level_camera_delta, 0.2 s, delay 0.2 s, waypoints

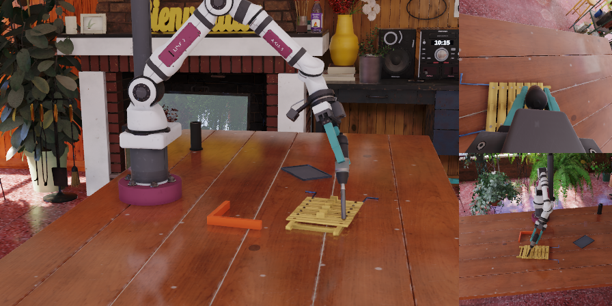R 264 369 1497, 26 82 -51, -45 -36 -81, 33. Camera 514, 0 23 97, 100 1 0

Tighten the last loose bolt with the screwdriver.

R499499511496500500468
